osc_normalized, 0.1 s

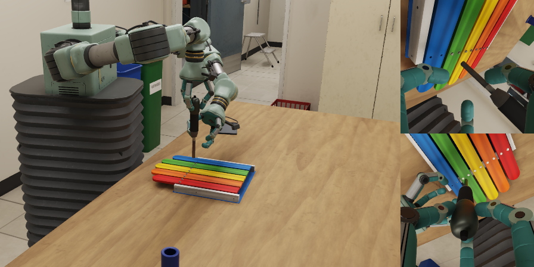R 438 -123 995, 0 -1 -100, -96 -28 0, 28, tips 0 -26 144, 18 9 143, -18 10 143. L 461 -82 857, -30 -75 -59, 70 -59 40, 50, tips 0 32 134, 29 -17 134, -28 -16 134. Base. Camera 621 -1565 1421, -10 94 -34, 99 12 2

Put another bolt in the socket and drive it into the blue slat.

[-0.018, 0.000, -0.001, 0.010, 0.001, -0.007, 0.81, 0.000, 0.000, 0.000, 0.000, 0.000, 0.000, 0.000, 0.000, 0.000, 0.001, 0.021, 0.011, -0.006, -0.003, 0.000, 0.30, 0.000, 0.000, 0.000, 0.000, 0.000, 0.000, 0.000, 0.000, 0.000, 0.000, 0.000, 0.000]
